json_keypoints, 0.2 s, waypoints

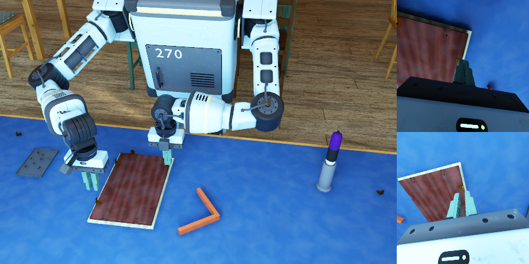R 537 -198 91, 0 0 -100, 3 -100 0, 12. L 343 -14 50, 0 0 -100, -3 100 0, 0. Base. Camera 1293 247 878, -80 -13 -59, -16 99 0
{"right": {"points": [536.6, -197.8, 210.6, 536.4, -181.6, 90.6, 537.3, -213.5, 90.5]}, "left": {"points": [343.0, -14.5, 170.4, 342.6, -4.0, 50.4, 343.1, -24.0, 50.4]}, "base": [0.0, 0.0, 0.000]}

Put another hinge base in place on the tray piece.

{"right": {"points": [537.0, -198.4, 210.1, 536.9, -181.8, 90.2, 537.3, -213.8, 90.1]}, "left": {"points": [342.6, -13.3, 164.4, 342.4, -3.0, 44.4, 343.0, -23.0, 44.4]}, "base": [0.5, -0.7, 0.000]}
